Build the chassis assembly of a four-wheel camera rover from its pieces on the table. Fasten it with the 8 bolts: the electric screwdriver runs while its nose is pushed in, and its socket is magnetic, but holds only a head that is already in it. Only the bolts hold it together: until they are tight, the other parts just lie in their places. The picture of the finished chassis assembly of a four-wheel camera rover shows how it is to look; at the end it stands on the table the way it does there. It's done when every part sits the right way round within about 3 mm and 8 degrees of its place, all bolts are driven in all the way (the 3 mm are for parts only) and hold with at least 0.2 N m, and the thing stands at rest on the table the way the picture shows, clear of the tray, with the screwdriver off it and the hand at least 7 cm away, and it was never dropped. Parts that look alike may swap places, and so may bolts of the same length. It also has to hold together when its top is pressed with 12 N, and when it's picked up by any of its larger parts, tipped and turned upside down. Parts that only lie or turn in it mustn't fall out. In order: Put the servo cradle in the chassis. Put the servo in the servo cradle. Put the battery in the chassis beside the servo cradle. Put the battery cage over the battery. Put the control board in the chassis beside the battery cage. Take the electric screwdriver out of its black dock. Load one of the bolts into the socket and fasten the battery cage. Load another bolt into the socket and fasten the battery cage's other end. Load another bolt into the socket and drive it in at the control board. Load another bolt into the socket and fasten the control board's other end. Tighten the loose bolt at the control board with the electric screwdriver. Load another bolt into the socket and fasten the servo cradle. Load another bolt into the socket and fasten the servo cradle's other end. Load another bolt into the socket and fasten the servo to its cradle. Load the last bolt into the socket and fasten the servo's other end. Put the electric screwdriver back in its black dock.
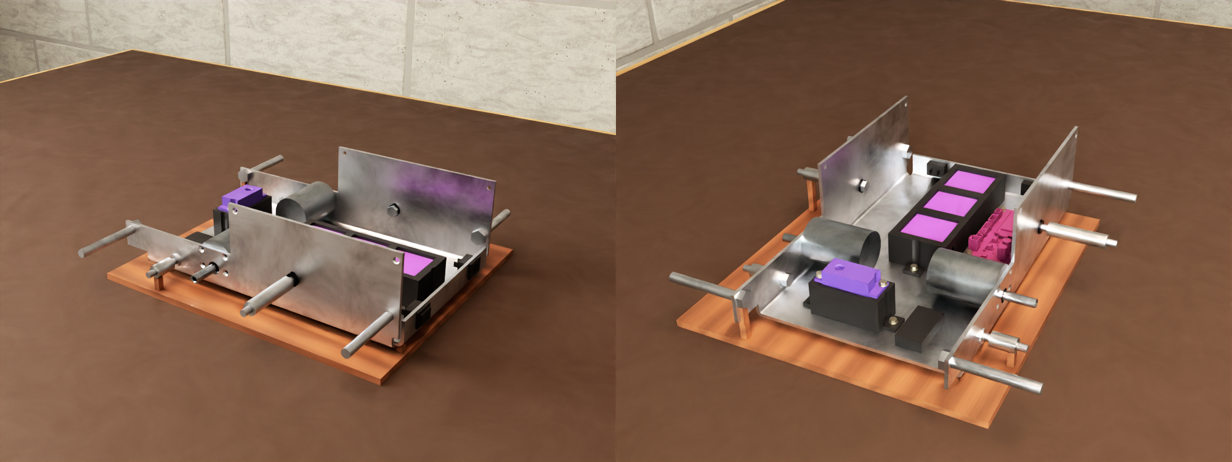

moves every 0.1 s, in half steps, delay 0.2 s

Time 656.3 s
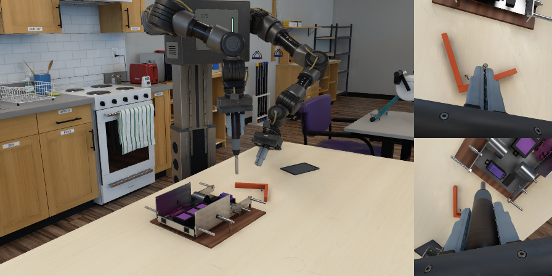C515 R523586572504600504402504483030e467488581 L548628614460578451423500564002e617538681

R527502565520500483500e485518498
R526502564520500486500 Le500496496
R524502560518500487500
R519508551514500489500
R519510540510500489500
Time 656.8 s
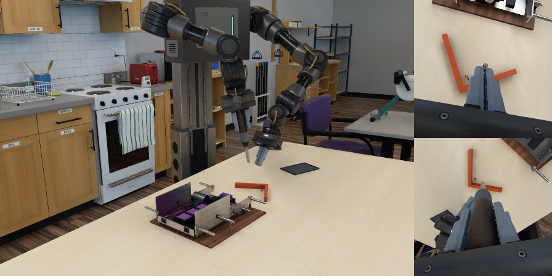C515 R531585588518596522403522485030e462492580 L548627614460578451423500564002e616537681

R515520533508500493500e504520502
R513520525505500497500
R508514514
R502512508
L501498502
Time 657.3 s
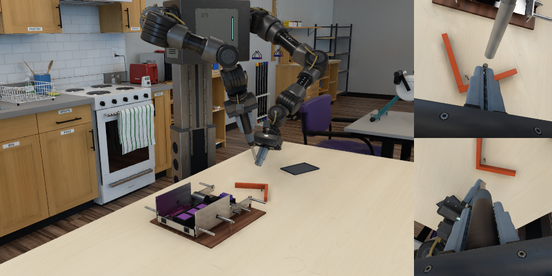C515 R537589600526591532406531488030e462499580 L548627614460578451423500564002e617537681

hold
hold
hold
R500498500502500499500
hold
R500498500
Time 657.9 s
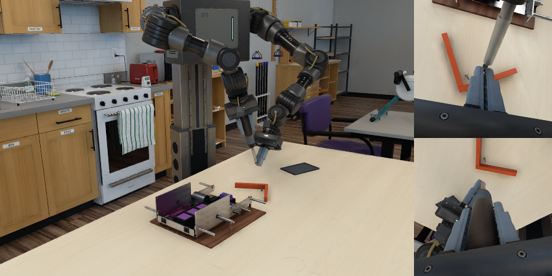C515 R537591601526591532406531488030e462500581 L548627614460578451423500564002e617537681

hold
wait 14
L500498500
L497494499
L496490500
L496492500
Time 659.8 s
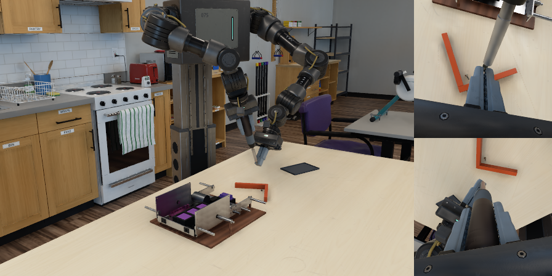C515 R537591601526591533406531488030e462501581 L548627614460578451423500564002e617537681

L499496498
L501498497
L501498497
L502498499
L503498501
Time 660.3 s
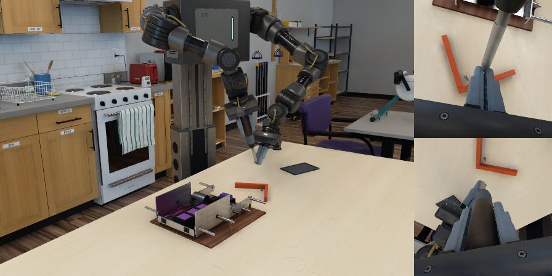C515 R537591601526591532406531488030e462501581 L547626614460578451423500564002e617536680

R499498503 L502496503
L498496504
L497498502
L496498500
L497500499
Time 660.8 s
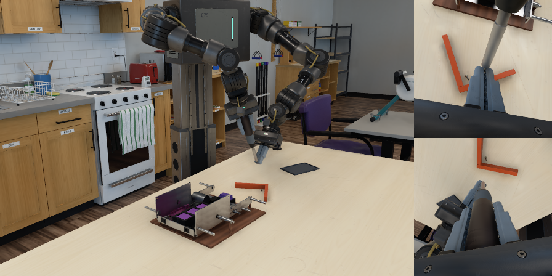C515 R537590601527591533406532488030e462501581 L548626614460578452423500564002e617536680

L496500498
L499498498
R501498502504510502500 L502496499
R501498502512536512500
R501500502518562522500
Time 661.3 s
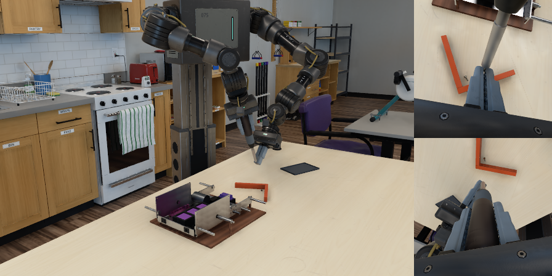C515 R537591601526591532406531488030e462500581 L547626614460578452423500564002e617536680

R500498500525580530500
R500498500526588531500
R500498500526588531500e498518501
R500500500523582531500
R500498500519566524500 L499498503
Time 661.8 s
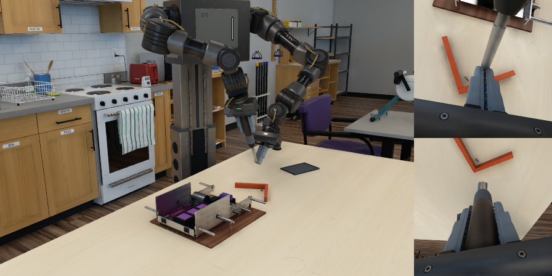C515 R537590601526591533411509545030e461505581 L547625614460578451423500564001e617536680

R500498500512542516500
R500498500503512505500
R500500500496492498500 L498498501
hold
R500498500499496498500
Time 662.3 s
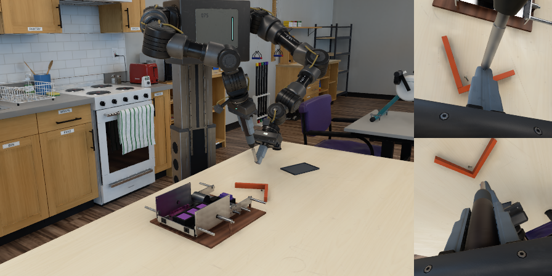C515 R537591601526591533443487581030e461508582 L547625614460578451423500564000e617536680

hold
hold
L500500500
hold
hold
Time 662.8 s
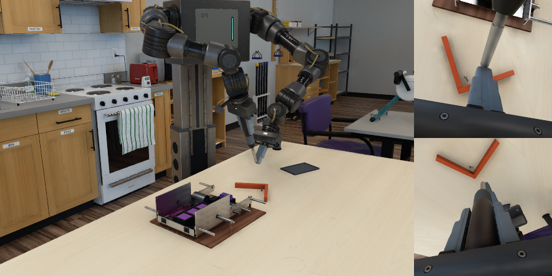C515 R537591601525591532440489579030e461508581 L547625614460578451423500564000e617536680

hold
hold
hold
hold
hold
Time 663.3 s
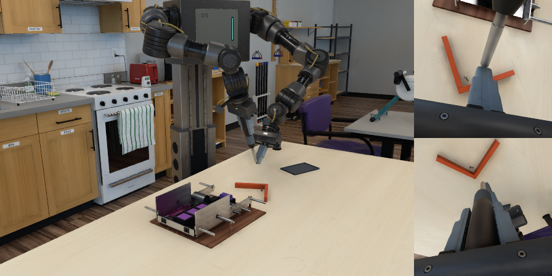C515 R537591601525591532440489579030e461508581 L547625614460578451423500564000e617536680

hold
hold
hold
L498500501500500500514
L498500501500500500510
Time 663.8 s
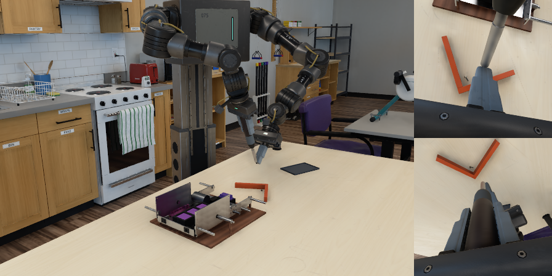C515 R537591601525591532439489579030e461508581 L547625614460578451423500564000e617536680

hold
hold
hold
L500500500
hold
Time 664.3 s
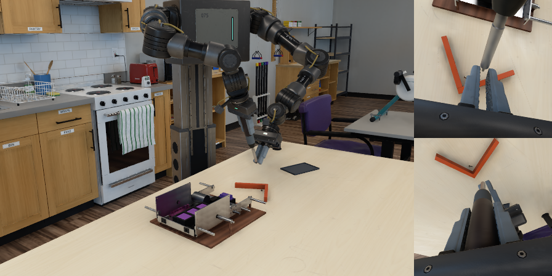C515 R537591601526591533439489579030e461508581 L547625614460578451423500564010e617536680

R497488495 L503492505502500499500
R491476489 L508486509503498498500
R485468474495500503500 L510492508509494499500
R480472463490500506500 L507506503518488499500
R475478450486500511500 L503516498524482497500
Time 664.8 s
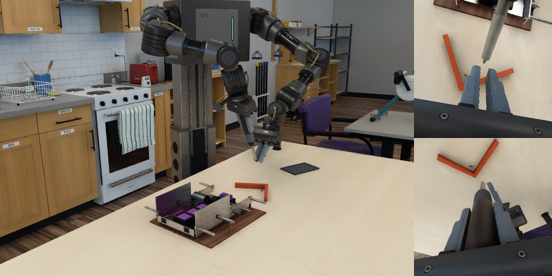C515 R536588599525591533439489579030e460506581 L548624615461579453422499563010e618535680

R470486439483500515500 L504524495527476495500
R470490434481500516500 L504528495529474494500
R472494433480500514500e516466500 L504528495531474493500
R473496435480500514500 L502528496530474491500e447506462
R473498435479500515500 L502528496529472490500
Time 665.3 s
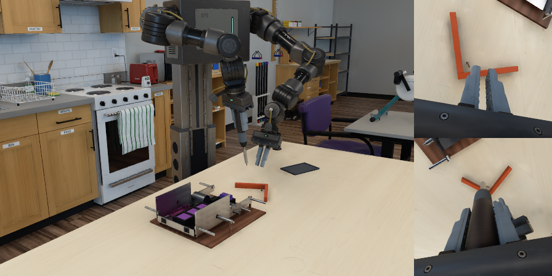C515 R530584586516597521440493580030e461498580 L549629614470588464413490547010e612534674

R471514440481500516500e523490503 L503528498528470488500
R479526445484500512500 L505520492526472489500
R481550465489500509500 L505526497523474488500
R490560483493500504500 L503524498521474488500
R497554495 L502518499518476487500
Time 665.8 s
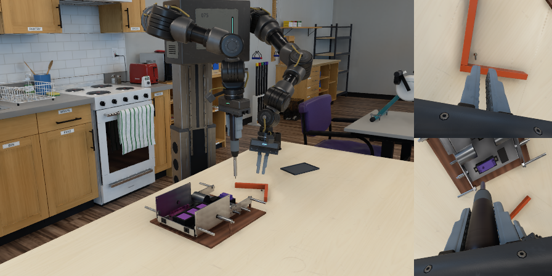C515 R522588568502600503441499581030e466494581 L551637613486598484402489518010e596536665

R497544499 L501514497516480488500
R498530501 L502514499513484490500
R499520503 L502512499509488492500
R501510502 L502506499506492494500
L500502500505494497500
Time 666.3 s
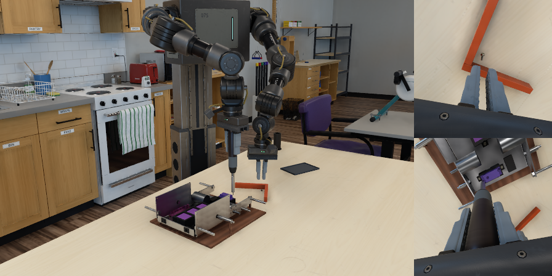C515 R521601566501600501441500581030e469503582 L551642612497600498400497498010e577538660

L501502502
hold
hold
hold
hold
hold
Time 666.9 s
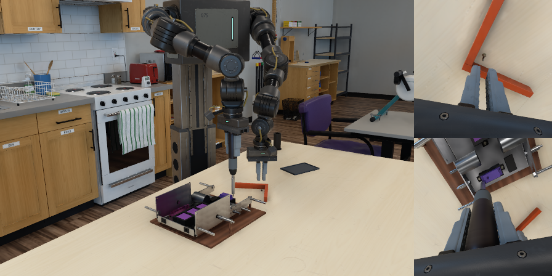C515 R521602566501600501441500581030e469504582 L551642612499600501400499494010e570538659

hold
hold
hold
hold
hold
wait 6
